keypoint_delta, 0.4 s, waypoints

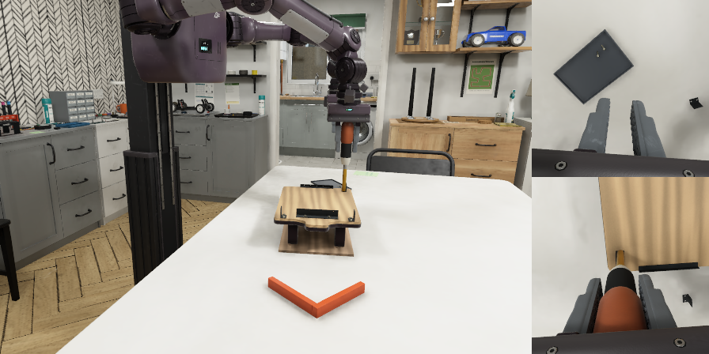R 225 183 1052, 0 100 -2, -99 0 11, 34. L 249 168 1350, 0 100 0, -41 0 -91, 20. Base. Camera 395, 0 25 97, 100 -1 0

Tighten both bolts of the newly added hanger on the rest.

R499508499467500504534500497 L500500500 B500500500
